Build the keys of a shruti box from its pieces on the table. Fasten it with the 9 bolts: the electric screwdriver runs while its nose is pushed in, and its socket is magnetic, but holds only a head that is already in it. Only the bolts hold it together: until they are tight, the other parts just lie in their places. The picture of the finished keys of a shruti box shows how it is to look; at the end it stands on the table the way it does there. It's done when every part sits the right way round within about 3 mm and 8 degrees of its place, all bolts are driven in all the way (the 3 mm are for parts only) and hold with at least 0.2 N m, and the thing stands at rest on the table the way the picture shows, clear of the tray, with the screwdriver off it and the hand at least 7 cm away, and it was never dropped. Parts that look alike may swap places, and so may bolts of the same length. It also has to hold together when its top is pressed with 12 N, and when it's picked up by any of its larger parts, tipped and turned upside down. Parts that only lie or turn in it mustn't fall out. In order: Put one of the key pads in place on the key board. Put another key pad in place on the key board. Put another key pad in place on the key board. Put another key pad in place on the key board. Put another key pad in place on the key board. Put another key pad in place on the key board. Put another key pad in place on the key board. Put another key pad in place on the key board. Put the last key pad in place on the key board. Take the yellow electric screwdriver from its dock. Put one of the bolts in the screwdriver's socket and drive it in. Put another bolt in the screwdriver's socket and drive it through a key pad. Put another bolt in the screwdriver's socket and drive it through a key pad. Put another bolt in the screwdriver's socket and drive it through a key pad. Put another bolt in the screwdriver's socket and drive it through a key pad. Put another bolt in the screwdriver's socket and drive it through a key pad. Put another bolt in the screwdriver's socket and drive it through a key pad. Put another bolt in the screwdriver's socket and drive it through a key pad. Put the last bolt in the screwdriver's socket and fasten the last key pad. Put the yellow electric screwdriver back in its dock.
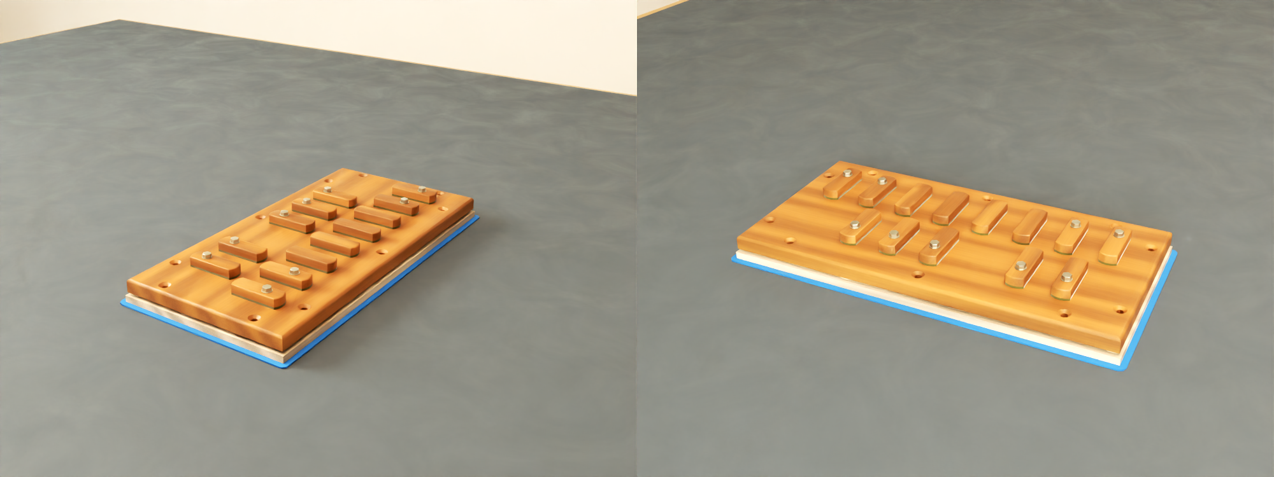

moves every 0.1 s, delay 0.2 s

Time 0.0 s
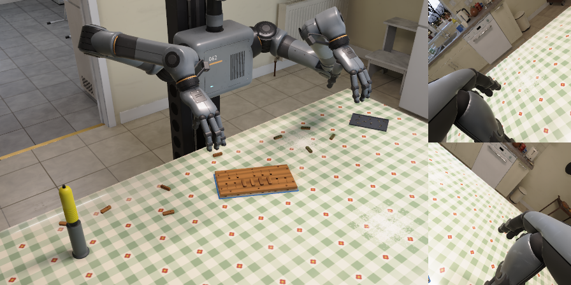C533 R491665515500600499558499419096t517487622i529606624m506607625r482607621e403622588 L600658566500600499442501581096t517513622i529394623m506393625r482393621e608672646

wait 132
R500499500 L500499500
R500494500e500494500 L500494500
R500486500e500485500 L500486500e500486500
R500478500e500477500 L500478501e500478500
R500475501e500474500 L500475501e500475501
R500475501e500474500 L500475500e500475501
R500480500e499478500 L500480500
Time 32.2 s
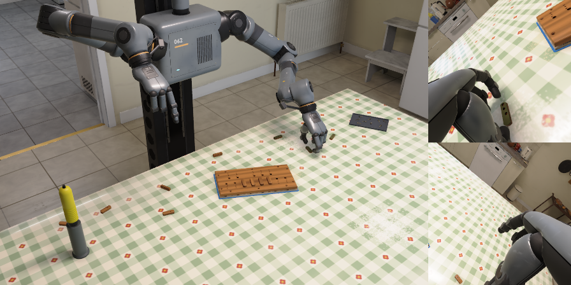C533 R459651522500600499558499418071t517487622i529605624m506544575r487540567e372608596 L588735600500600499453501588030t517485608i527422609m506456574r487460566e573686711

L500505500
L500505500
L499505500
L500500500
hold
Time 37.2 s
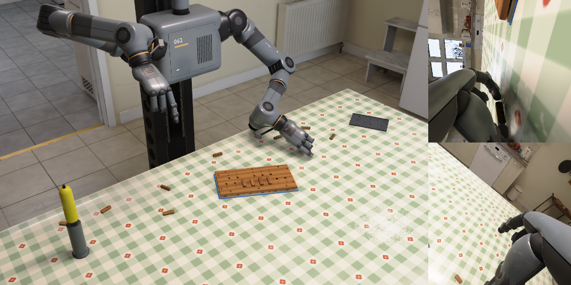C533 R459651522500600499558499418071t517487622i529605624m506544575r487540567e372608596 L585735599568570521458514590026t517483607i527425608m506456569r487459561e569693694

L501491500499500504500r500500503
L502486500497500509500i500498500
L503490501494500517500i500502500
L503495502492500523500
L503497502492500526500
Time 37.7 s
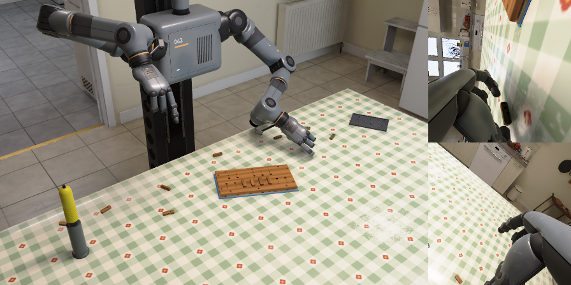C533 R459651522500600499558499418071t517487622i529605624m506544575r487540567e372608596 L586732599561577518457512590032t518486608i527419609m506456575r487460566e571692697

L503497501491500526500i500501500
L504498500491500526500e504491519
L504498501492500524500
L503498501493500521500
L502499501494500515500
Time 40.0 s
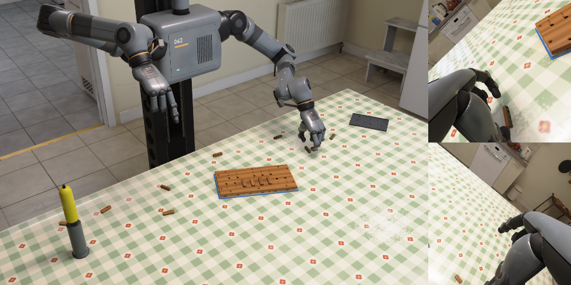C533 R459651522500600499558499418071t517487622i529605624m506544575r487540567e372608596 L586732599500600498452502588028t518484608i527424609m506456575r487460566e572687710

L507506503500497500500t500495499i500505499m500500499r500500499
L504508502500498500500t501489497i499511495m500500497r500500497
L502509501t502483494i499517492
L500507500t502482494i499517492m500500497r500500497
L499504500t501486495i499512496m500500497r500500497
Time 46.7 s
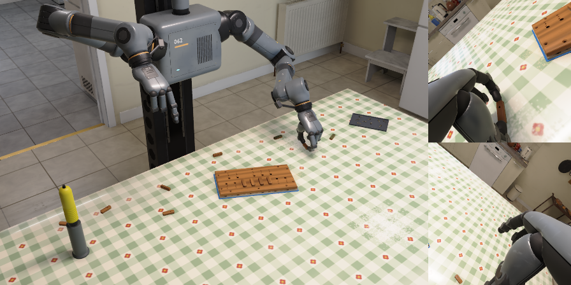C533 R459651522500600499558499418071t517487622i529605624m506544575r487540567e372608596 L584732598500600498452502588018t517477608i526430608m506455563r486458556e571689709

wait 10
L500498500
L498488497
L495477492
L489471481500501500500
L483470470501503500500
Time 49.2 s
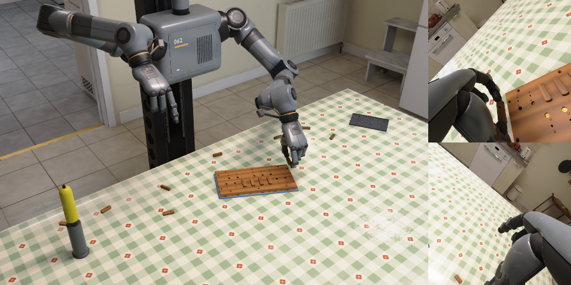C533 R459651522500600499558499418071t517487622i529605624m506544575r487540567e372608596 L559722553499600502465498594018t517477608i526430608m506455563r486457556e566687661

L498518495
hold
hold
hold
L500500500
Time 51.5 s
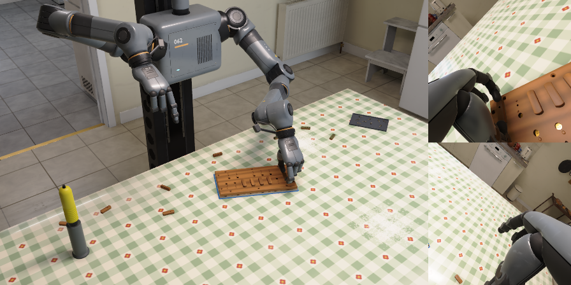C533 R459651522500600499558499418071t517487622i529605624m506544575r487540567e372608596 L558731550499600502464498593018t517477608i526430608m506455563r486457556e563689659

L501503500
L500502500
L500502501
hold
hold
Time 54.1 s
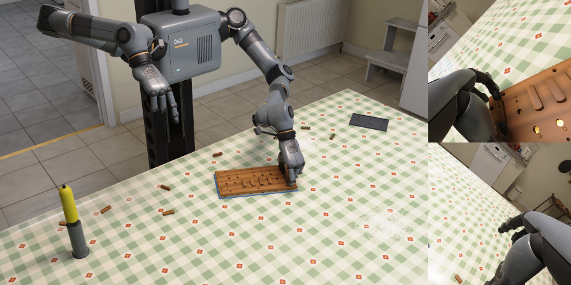C533 R459651522500600499558499418071t517487622i529605624m506544575r487540567e372608596 L559733550499600502464498593022t517480608i526427608m506455563r486457556e562689660

Lm500501505r500501505
Lm500500506
Li500500501m500500506r500501505
Lm500500506r500501505
Lm500501505r500501505
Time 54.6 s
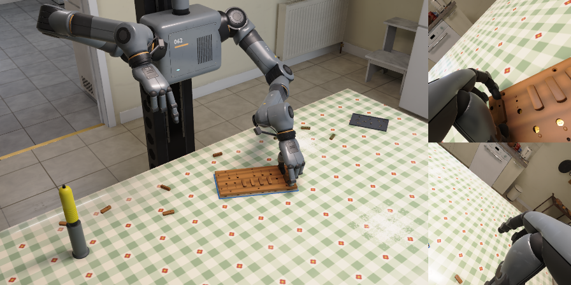C533 R459651522500600499558499418071t517487622i529605624m506544575r487540567e372608596 L559733550499600502464498593025t517482608i527425608m506456568r487458561e562689660

Lm500501504r500501504
hold
hold
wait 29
L501494501
L503481504
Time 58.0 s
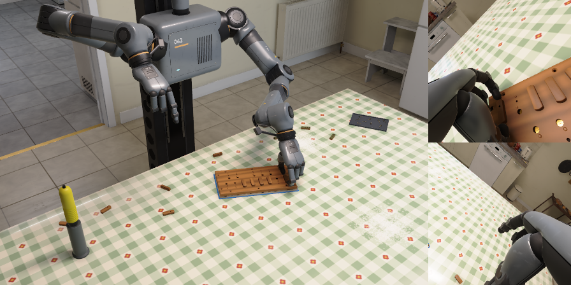C533 R459651522500600499558499418071t517487622i529605624m506544575r487540567e372608596 L559733550499600502464498593025t517482608i527425609m506457575r487460566e562689660

L508468510500502500500
L513461517500504500500
L519465525500507500500t500501500e522488523
L525476533500510501500
L530487539500512501500i500499500
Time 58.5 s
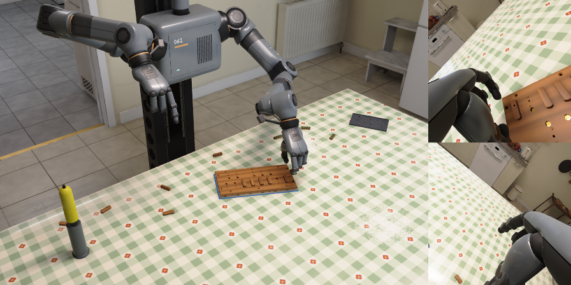C533 R459651522500600499558499418071t517487622i529605624m506544575r487540567e372608596 L563719555500600501468499595025t517482608i527425609m506456575r487460566e569685666

L531495540500514500500
L530499540500515500500t500501500
L530500540500515501500
L531500539500514501500i500499500
L532501539500514500500
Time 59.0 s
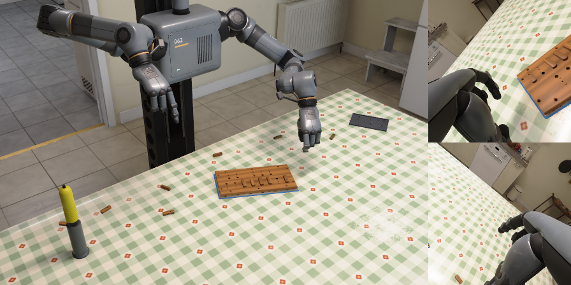C533 R459651522500600499558499418071t517487622i529605624m506544575r487540567e372608596 L579714575500600500491500600026t517483608i527424609m506456575r487460566e579681688

L532502540500515500500t500501500
L533502540500515501500
L534501540500514501500i500499500
L533500540500514501500
L531501539500514501500t500501500
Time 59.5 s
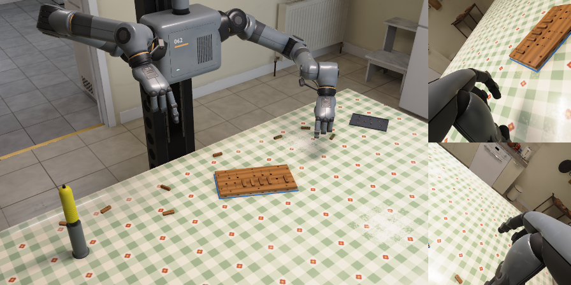C533 R459651522500600499558499418071t517487622i529605624m506544575r487540567e372608596 L596715596500600499519501598028t517484608i527423609m506456575r487460566e582673707

L531504538500514501500
L529512535500512501500
L523525529500509500500
L516533521500506500500
L509531513
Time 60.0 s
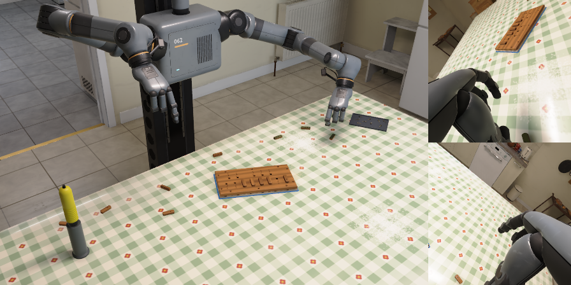C533 R459651522500600499558499418071t517487622i529605624m506544575r487540567e372608596 L612718615499600498542502591029t517485608i527422609m506456575r487460566e581670714

L504523507
L501512503
hold
hold
hold
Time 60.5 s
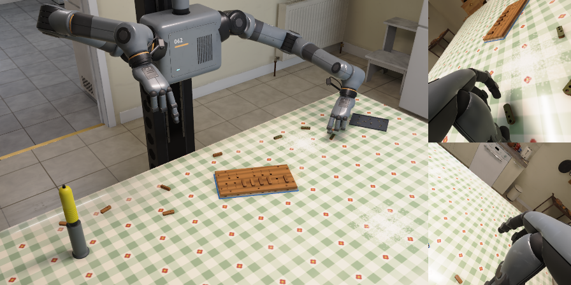C533 R459651522500600499558499418071t517487622i529605624m506544575r487540567e372608596 L616730621498600498545502589029t517485608i527422609m506456575r487460566e579673714

hold
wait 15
L500502499500499500500
L500504498500498500500
L499505498500498500500
L499505499500498500500
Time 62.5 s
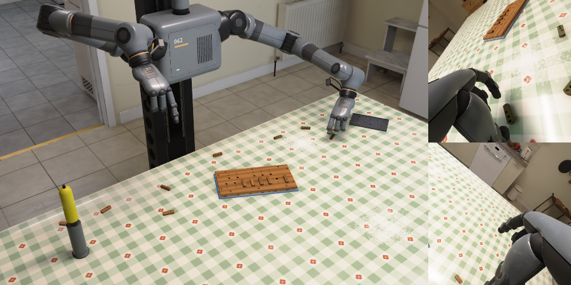C533 R459651522500600499558499418071t517487622i529605624m506544575r487540567e372608596 L616731620498600498544502590029t517485608i527422609m506456575r487460566e579674714

L500505499500497500500
L500505499
L499505498500498500500
L499505498500498500500
L499505498
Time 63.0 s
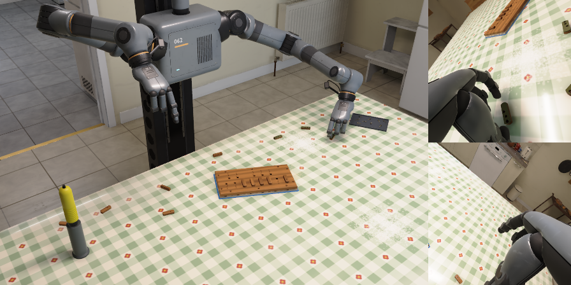C533 R459651522500600499558499418071t517487622i529605624m506544575r487540567e372608596 L616734619498600498540502592029t517485608i527422609m506456575r487460566e579675714

L500505499500499500500
L500505499
L500505500
L500505500
L500506500
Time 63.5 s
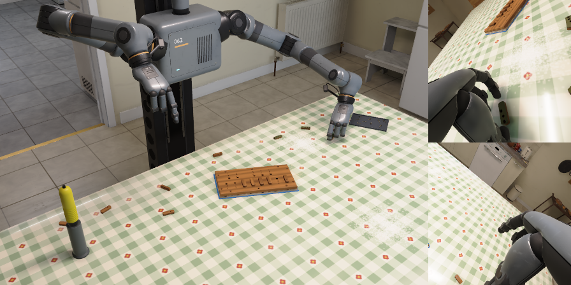C533 R459651522500600499558499418071t517487622i529605624m506544575r487540567e372608596 L615736619498600498538502592029t517485608i527422609m506456575r487460566e578676714

L500506500
L500500500
hold
hold
hold
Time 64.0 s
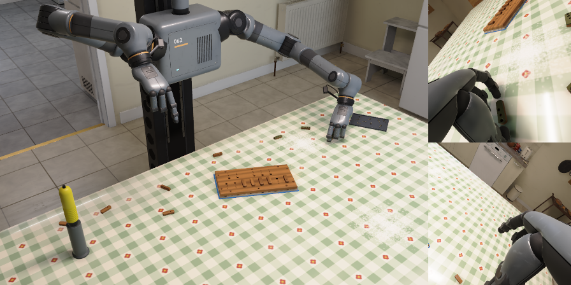C533 R459651522500600499558499418071t517487622i529605624m506544575r487540567e372608596 L615738619498600499538502592029t517485608i527422609m506456575r487460566e578677713

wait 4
Li500501500
L500501500t500497500i500503499m500500499r500500499
Lt500496500i499504499m500500497r500500497
Lt500495500i500504499
Lt500496499i500503499m500500497r500500497
Lt500496499i500503499m500500497r500500497
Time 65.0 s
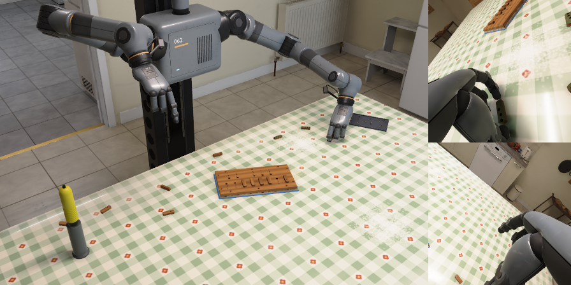C533 R459651522500600499558499418071t517487622i529605624m506544575r487540567e372608596 L615738619498600498538502592025t517483608i526426608m506456572r487460564e578677713

Li500503500m500500497r500500497
Lt500498500m500500497r500500497
L500499500499500498500t500498500i500502500m500500497
L500495501497500494500t501497500i500503500m500500497r500499498
L500493501494500490500
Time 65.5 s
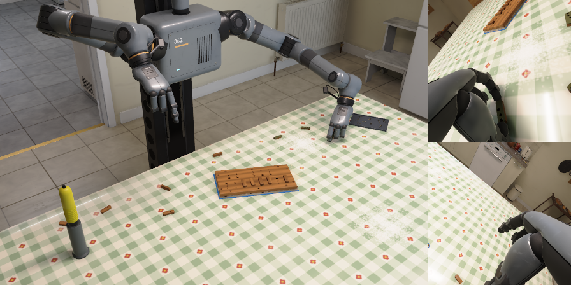C533 R459651522500600499558499418071t517487622i529605624m506544575r487540567e372608596 L615738619499600498538502592020t517479607i526429608m506456568r487460560e578677714

L499494502491500487500t501497500i500503500m500499498r500499499
L498497502490500485500t500496499i500503499r500499499
L498498502490500484500
L498498501489500484500i500503499
L497500501489500483500
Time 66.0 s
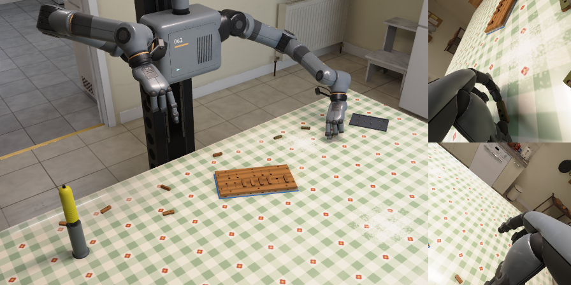C533 R459651522500600499558499418071t517487622i529605624m506544575r487540567e372608596 L616735619523596483539507592019t517478607i526430608m506455565r487458558e573676725

L497500501489500483500
L497501501490500484500
L498502501490500484500
L499502501490500484500
L499502501491500487500
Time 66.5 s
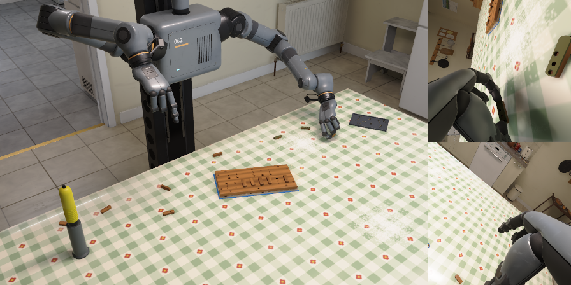C533 R459651522500600499558499418071t517487622i529605624m506544575r487540567e372608596 L615734619550579466542512590019t517478607i526430608m506455565r487458558e564681735

L498503501495500493500
L498503501
L497503502
L497503502
L496503502
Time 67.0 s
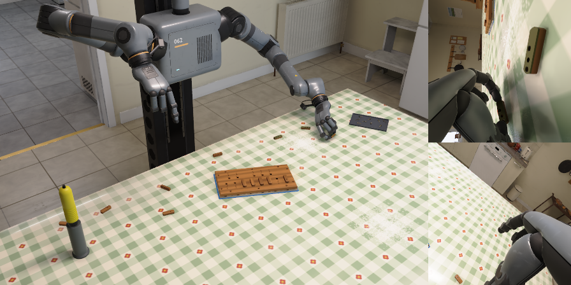C533 R459651522500600499558499418071t517487622i529605624m506544575r487540567e372608596 L615734619559570459544514589018t516478607i526430608m506455565r487458558e558686737

L496502502i500504499
L497501502
L498501502t501498500i500502500
Lt500499500i500501500
Lt499501500i500499500
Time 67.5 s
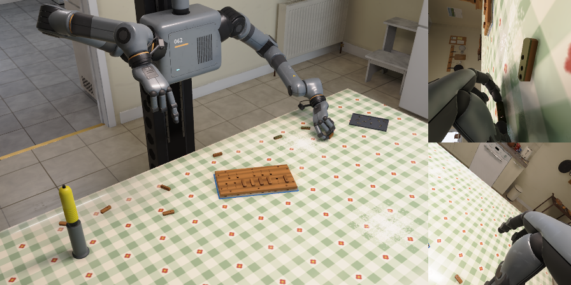C533 R459651522500600499558499418071t517487622i529605624m506544575r487540567e372608596 L613735620559570460544514589018t517478607i526430608m506455565r487458558e556687738

Lt499502500i500498500
Lt500503500i500497500
Lt500504500i500496500
Lt500504500i500495500
hold
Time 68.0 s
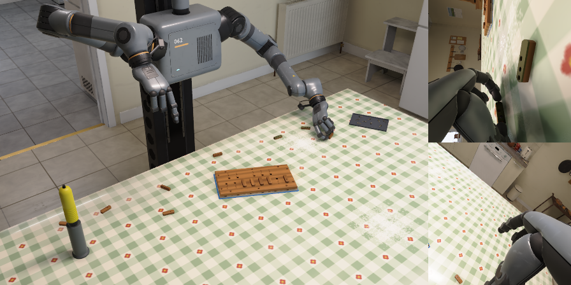C533 R459651522500600499558499418071t517487622i529605624m506544575r487540567e372608596 L613735621559570460544514589023t516480607i526427609m506455565r487458558e556687738

Li500499500m500500501
Lt501501500m500501505r500501504
L500497500501500501500t501502500i500498500m500501507r500501505
L500489499502500503500m500501507r500501506
L501485498505500508500m500500505r500501505
L502491498510500515500e527475492
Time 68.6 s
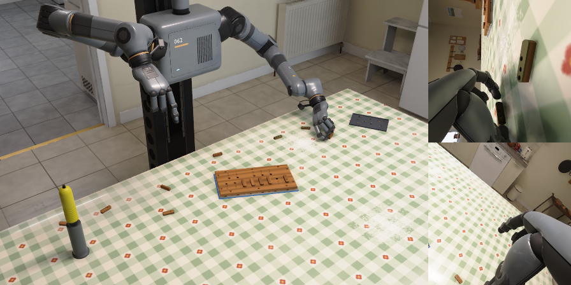C533 R459651522500600499558499418071t517487622i529605624m506544575r487540567e372608596 L613734621558571460543514589027t517484607i527424609m506456571r487459562e557685738

L503496498513500521500r500500502
L503498499515500523500m500500501r500500501
L503497499515500523500
L503497498515500524500
L503497497514500523500
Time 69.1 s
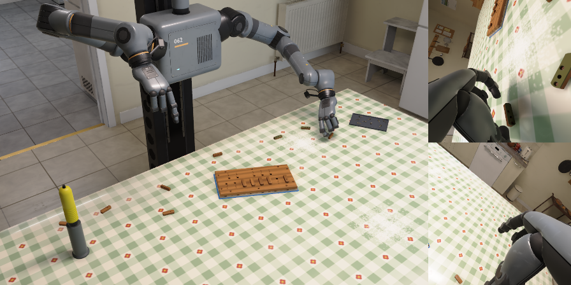C533 R459651522500600499558499418071t517487622i529605624m506544575r487540567e372608596 L613732620532592478540508591029t517485608i527422608m506456574r487460566e573673730

L502498497512500519500
L501499498509500513500
L500499500504500507500
L499499500501500502500
hold
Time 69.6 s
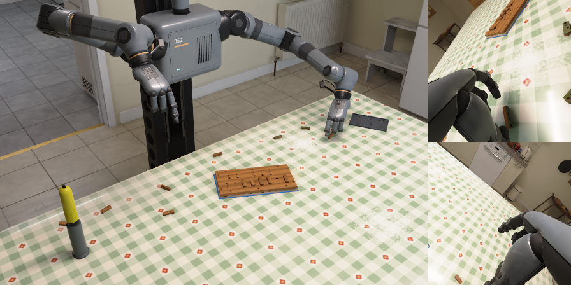C533 R459651522500600499558499418071t517487622i529605624m506544575r487540567e372608596 L613732620499600498538502592029t517485608i527422608m506457575r487460566e579673717

L500500500
hold
hold
hold
hold
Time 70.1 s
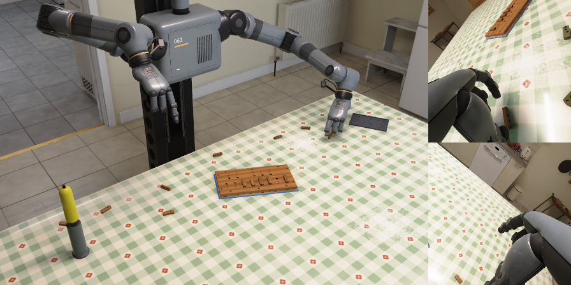C533 R459651522500600499558499418071t517487622i529605624m506544575r487540567e372608596 L613732620499600499538502592029t517485608i527422608m506457575r487460566e579673717

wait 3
Lt501498500i500502501
L502501498500499500500t501495500i500505501
L505503496500498500500t500494500i499506500
L508504496500498500500t500490500i499510500
L508505497500498500500t500498500i500503499
L506507498t501492498i500508497m500500497r500500498
L504510499500499500500t502486495i499514493r500500497
